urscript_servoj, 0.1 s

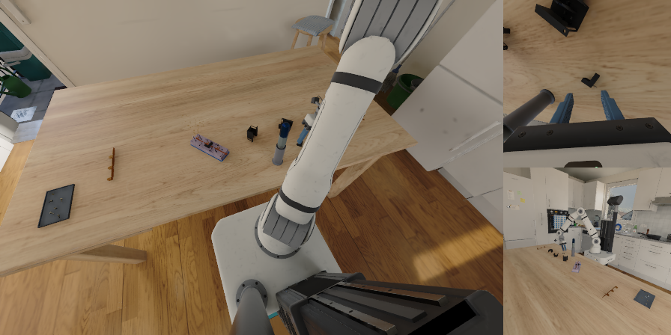R joints 47 27 117 14 54 -52, 362 -265 807, -6 34 -94, -9 -94 -33, 48. Torso joints 382. Base. Camera -13 126 1397, 48 -18 -86, -35 -94 0
servoj([0.8249, 0.4696, 2.0371, 0.2359, 0.9511, -0.9128])
rq_move(144)
set_torso([0.382])
set_base([0.000, 0.000, 0.0000])

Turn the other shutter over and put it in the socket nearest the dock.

servoj([0.7726, 0.4256, 2.0875, 0.1499, 0.8295, -1.0094])
set_base([0.000, 0.000, -0.0001])
